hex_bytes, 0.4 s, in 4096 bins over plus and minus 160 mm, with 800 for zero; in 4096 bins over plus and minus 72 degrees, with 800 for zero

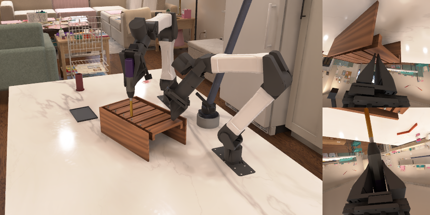R -115 424 1200, -28 51 -81, 95 0 -32, 30. L 48 558 1200, -62 78 6, -10 0 -100, 5. Camera 1443, 0 40 92, 100 0 0

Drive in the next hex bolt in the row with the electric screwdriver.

8318048308007FB80CBBF800800800800800800EDF
